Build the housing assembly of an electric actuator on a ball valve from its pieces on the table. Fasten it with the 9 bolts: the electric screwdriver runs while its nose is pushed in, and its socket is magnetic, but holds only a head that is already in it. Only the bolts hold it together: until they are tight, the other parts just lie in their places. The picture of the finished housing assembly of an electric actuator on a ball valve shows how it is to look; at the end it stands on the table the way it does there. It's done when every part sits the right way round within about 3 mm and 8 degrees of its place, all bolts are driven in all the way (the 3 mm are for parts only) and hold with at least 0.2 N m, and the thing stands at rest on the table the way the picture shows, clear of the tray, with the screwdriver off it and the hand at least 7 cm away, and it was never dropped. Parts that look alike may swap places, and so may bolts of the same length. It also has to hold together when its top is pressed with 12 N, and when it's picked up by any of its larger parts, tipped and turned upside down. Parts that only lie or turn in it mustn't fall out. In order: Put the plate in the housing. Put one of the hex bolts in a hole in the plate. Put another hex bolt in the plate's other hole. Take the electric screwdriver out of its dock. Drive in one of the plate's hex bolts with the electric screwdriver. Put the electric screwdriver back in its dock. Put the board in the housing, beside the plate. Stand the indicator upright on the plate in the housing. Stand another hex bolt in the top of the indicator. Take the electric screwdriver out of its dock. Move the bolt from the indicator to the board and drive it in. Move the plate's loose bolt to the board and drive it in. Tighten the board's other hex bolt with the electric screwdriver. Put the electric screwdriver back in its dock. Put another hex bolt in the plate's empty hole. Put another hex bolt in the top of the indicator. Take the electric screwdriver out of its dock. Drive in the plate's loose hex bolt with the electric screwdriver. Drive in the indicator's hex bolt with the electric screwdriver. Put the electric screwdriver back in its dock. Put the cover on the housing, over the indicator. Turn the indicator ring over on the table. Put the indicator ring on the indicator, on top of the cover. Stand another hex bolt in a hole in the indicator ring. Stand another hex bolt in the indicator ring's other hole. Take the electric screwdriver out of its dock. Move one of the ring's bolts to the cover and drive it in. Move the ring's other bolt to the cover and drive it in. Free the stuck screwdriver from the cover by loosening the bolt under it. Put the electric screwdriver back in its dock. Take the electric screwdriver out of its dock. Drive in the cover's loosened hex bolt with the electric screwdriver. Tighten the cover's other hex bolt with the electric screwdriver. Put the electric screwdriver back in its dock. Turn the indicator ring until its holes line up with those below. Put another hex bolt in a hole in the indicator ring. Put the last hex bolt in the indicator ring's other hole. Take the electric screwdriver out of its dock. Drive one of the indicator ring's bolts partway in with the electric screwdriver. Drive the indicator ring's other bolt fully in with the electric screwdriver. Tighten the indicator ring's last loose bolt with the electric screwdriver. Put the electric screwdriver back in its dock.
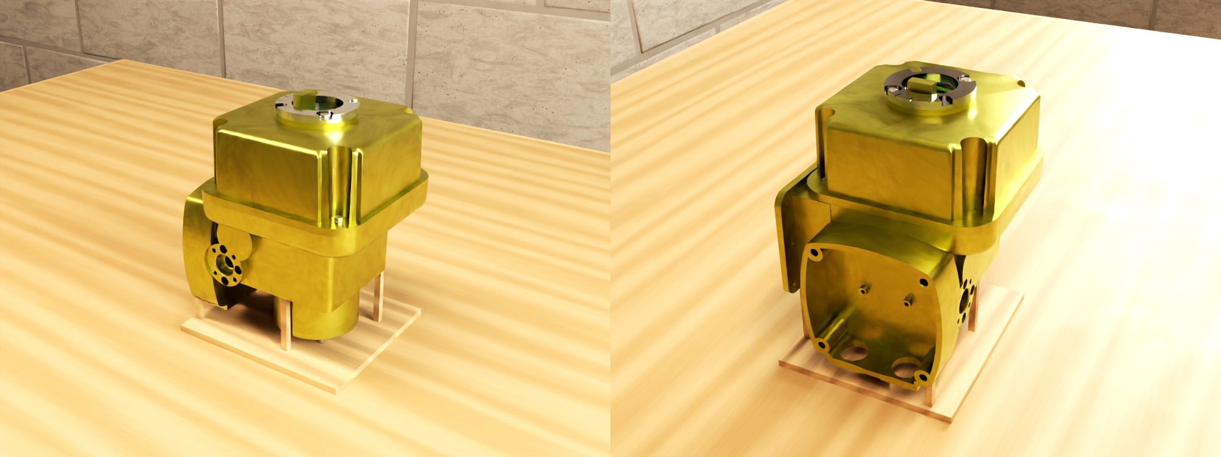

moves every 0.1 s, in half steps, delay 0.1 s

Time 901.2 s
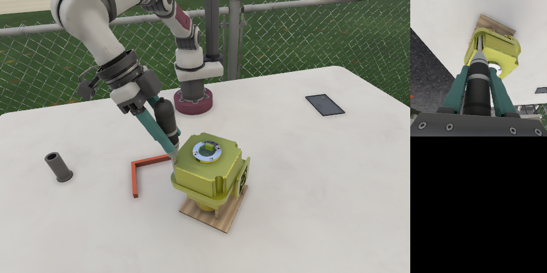C541 R482577335541591493517499598035

hold
hold
hold
hold
hold
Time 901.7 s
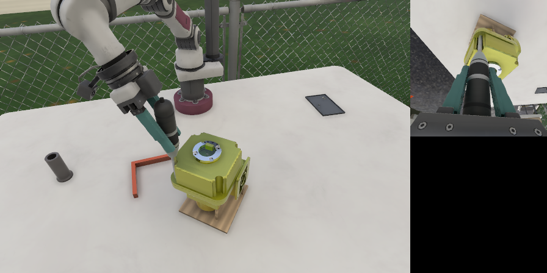C541 R482577335541591493518499598035

hold
hold
hold
hold
hold
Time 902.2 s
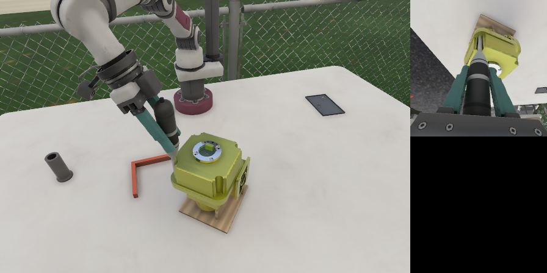C541 R482577335541591493517499598035

hold
hold
hold
hold
hold
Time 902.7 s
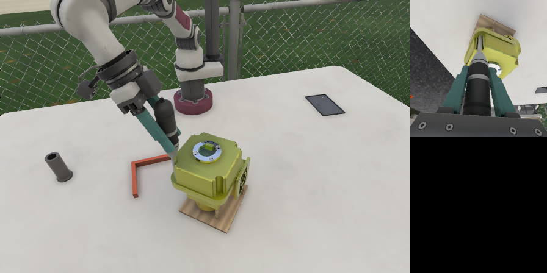C541 R482577335541591493517499598035

hold
hold
hold
hold
hold
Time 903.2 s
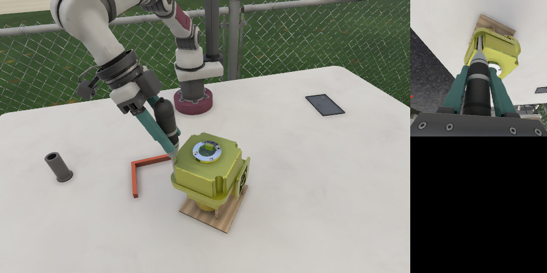C541 R482577335541591493517499598035

hold
hold
hold
hold
hold
